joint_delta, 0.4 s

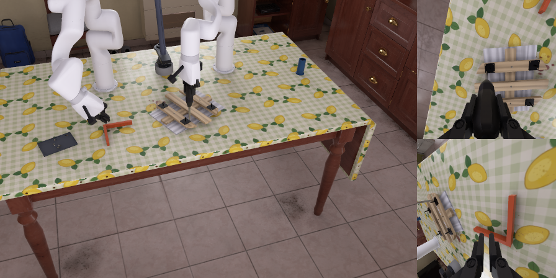R joints -17 11 -5 127 37 63 -42, 476 -377 869, -1 57 -82, -6 -82 -57, 8. L joints 31 17 6 98 -1 63 -32, 511 -2 970, 1 -2 -100, -93 -36 0, 31. Camera 1942 -414 1961, -72 25 -65, 31 95 3

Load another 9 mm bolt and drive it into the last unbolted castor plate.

R479516496475460494324501 L500500500499500501500469
